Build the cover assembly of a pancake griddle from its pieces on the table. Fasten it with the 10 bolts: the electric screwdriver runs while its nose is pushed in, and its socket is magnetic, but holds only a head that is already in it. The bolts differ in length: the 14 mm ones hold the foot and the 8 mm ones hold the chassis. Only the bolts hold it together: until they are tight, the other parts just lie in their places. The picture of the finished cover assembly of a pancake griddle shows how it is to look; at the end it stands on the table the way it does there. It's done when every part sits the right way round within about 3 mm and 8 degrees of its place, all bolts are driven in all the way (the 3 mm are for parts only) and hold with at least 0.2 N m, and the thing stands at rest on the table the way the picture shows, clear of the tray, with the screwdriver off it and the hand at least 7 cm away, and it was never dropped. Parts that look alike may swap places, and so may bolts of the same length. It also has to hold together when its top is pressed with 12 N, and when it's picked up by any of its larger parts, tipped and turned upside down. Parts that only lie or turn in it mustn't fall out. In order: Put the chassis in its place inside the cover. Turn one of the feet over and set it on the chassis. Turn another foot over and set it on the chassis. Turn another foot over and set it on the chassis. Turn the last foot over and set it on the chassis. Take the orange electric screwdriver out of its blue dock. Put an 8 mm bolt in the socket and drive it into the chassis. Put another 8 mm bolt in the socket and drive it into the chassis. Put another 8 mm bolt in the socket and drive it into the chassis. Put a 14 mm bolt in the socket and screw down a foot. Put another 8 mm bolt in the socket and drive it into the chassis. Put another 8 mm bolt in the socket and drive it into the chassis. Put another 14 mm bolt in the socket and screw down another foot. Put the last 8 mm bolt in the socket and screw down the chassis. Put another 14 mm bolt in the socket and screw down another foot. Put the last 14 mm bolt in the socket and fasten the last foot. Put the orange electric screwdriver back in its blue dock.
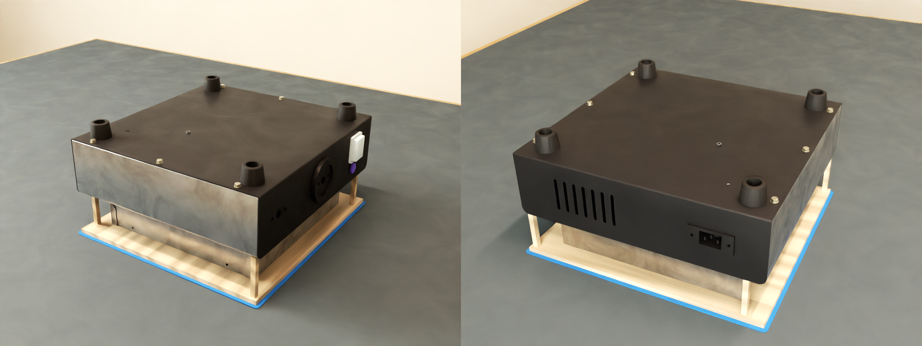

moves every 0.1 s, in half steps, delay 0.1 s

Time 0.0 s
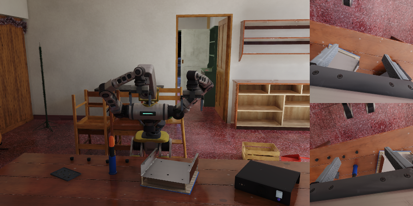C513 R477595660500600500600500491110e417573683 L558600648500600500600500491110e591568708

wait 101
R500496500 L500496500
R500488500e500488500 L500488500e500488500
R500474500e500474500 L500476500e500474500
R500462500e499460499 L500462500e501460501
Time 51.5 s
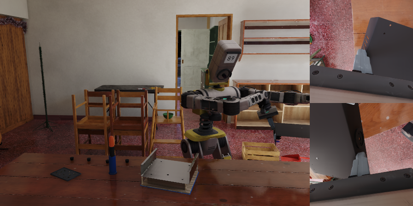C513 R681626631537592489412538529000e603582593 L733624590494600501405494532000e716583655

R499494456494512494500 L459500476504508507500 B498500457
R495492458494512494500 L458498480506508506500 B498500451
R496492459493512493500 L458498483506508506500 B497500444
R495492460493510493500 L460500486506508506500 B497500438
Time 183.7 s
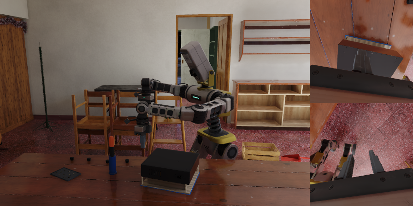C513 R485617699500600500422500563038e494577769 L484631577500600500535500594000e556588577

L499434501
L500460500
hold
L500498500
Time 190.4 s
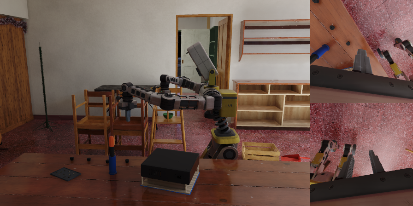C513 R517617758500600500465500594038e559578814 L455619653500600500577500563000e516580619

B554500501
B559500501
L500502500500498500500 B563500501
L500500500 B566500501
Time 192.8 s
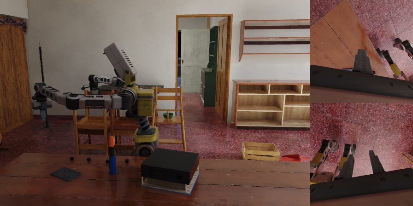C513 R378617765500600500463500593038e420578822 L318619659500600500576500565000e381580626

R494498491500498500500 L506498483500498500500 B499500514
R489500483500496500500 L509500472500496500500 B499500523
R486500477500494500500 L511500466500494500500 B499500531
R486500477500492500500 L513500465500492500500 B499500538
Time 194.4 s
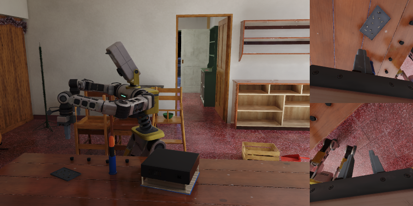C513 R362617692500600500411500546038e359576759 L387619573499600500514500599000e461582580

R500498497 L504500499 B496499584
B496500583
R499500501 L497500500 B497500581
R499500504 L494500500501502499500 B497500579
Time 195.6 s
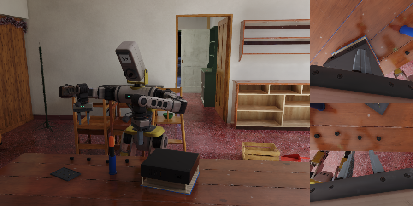C513 R393617632500600500401500483038e348576686 L485619551500600500452500588000e534582601

R483500517500506500500 L466500497500506500500 B499500528
R483500517500506500500 L463500497500506500500 B499500521
R482500518500508500500 L463498497500508500500 B499500513
R483500520500508500500 L463498497500508500500
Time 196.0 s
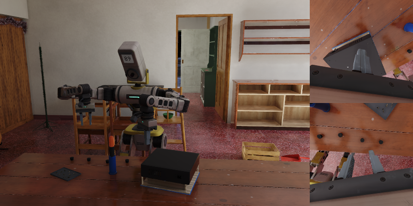C513 R397617629500600500402500479038e349577680 L491619552500600500448500585000e537581606

R482500518500506500500 L463500497500506500500
R484500515500504500500 L469500497499506499500
R491500508500504500500 L483500497
hold
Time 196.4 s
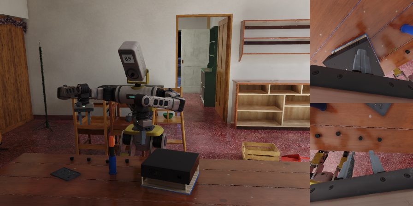C513 R394617632500600500402500482038e347577685 L485619552500600500452500588000e531580606

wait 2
L499500501
R500500503
hold
R500500500
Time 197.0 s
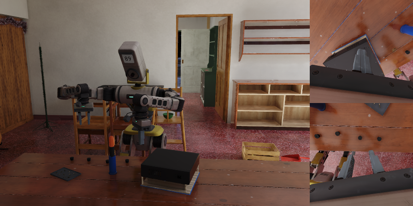C513 R393617632500600500401500484038e347577685 L484619552500600500452501588000e530580606

hold
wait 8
R493508501
R484520501
R472540506
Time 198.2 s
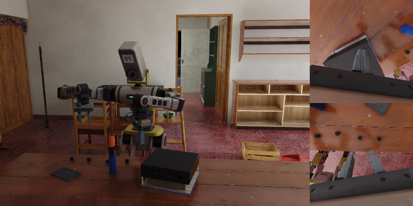C513 R393618633500600500401500483038e346578686 L484619552500600500452501588000e530580606

R460560511
R455574511
R453582510
R455586508
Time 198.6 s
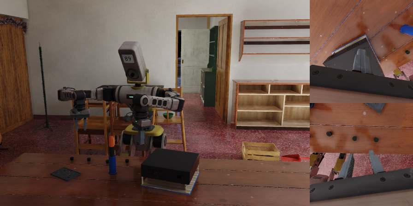C513 R387627634500600500401500484038e344582693 L484619552500600500452501588000e530580606

R458590508
R459590510
R459590513
R460586514
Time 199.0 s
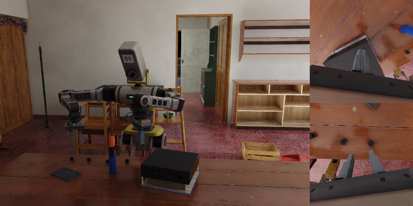C513 R376649636500600500401500483038e343588700 L484619552500600500452501588000e530580606

R466578511
R473560507
R483542503
R493522501
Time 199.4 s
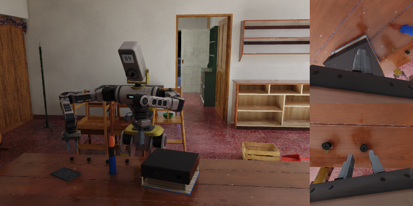C513 R369665638500600500401500483038e343591703 L484619552500600500452501588000e530580606

hold
R500500500
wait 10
R499506499
R500512497e500496494
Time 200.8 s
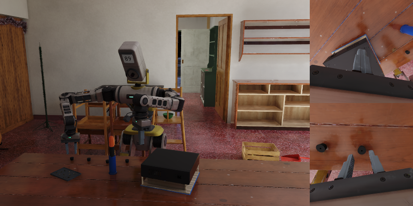C513 R368668639500600500401500484038e343592703 L484619552500600500452501588000e530580606

R501522499
R500530500500500500503
R501532501
R500524500500500500496
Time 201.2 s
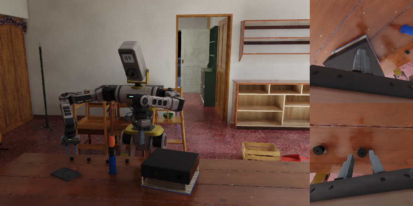C513 R368672638500600500401500484041e343592702 L484619552500600500452501588000e530580606

R500514500
hold
hold
R500498500499500499489
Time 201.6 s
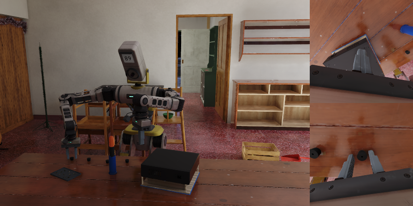C513 R368676638500600500401500484037e344594701 L484619552500600500452501588000e530580606

R500500500
R499502499
hold
hold
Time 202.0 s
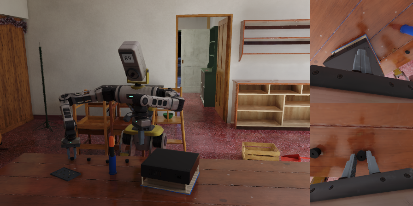C513 R368676638501600500401501484026e344594701 L484619552500600500452501588000e530580606

R500500500500500500492
hold
hold
hold
R500500500500500500494
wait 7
L499500501500500500514
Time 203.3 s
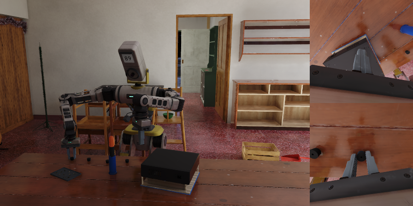C513 R368676638501600500401501484023e344594701 L484619552500600500452501588000e530580606

R500494500 L494502511503496508507
R501486499500498500500 L489504525507490518507
R514472494497494494500 L480506548513482535500
R533460487494486483500 L471506568518474550510
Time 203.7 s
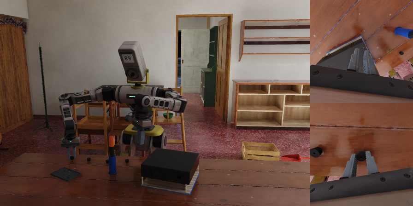C513 R368674638501600499402501483023e343593701 L482619556491600503448493585012e533581606

R554450480487476467500 L468506582527470558500
R574444475482466456500 L464504589532468561511
R588442472475462452500 L463502590535470561500
R598440471471462448500 L464500589539472560507
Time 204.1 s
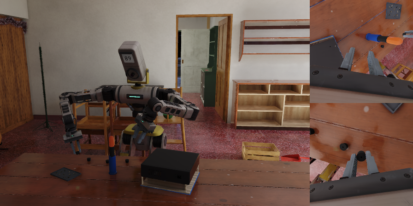C513 R381663634527596492410522462023e343591704 L475621573449585514442455567033e551594611

R598436471466462446500 L464498586544476561500
R593432469462464447500 L464496583545478560500
R591428469458466449500 L466496585546482558500
R592426471454470450500e501512487 L470496586549486558500
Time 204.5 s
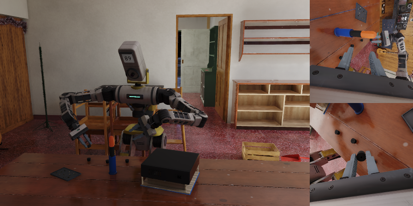C513 R401649627564575482436538433023e343592704 L468620591416550523461416538040e566607623

R592426471451474450500 L474498579548490554500
R589426474449478452500 L478500569542494548505
R586426476448482453500 L481496549530496536500
R585426478445486453500 L486498528517498520497
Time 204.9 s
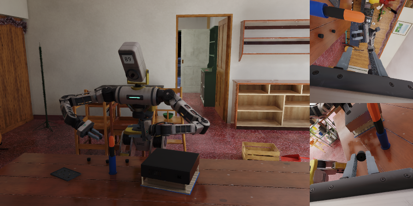C513 R421633621588540475463527411023e344597701 L462620608404507527494400506045e572621636

R582432478449490457500 L483498514508500509500
R579444481456494464500 L474500511
R571462481470498476500 L466500511
R561480482485500487500 L459500513
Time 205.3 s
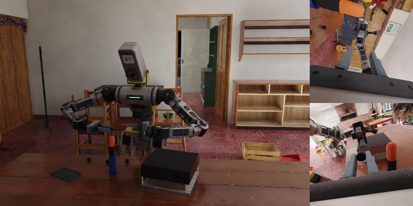C513 R436621617596507473473505404023e348608694 L459619611403500526500400500042e570626638

R545494486 L460498511
R534500492 L465498510500500500503
R521500496 L475498506
R511500497 L483502503500500500482
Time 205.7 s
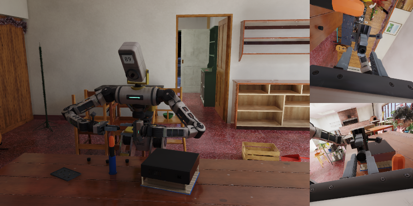C513 R446618614596500473473500404023e352614688 L451619613404500526500400500045e565628635

R503500497 L492500500
hold
hold
L500500500500500500491
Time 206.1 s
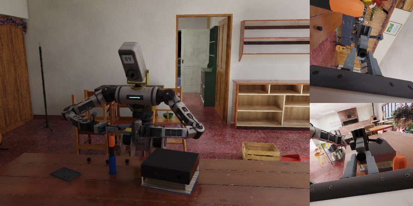C513 R448618614596500473473500404023e352614687 L448619613404500526500400500027e564628634

hold
L500504500500500500495
hold
hold
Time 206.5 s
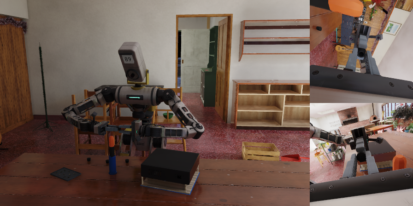C513 R448619614596500473473500404023e352614687 L448619613404499526501400500020e563629634

R500498500499500499500
hold
L500504500500500497500
hold
hold
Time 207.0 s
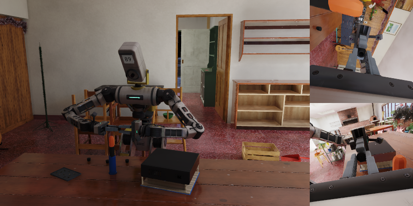C513 R448619614596500473473500404023e352614687 L448619613404499527501400500020e563629634

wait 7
R503498500500498500514
hold
R500502500500500500500
hold
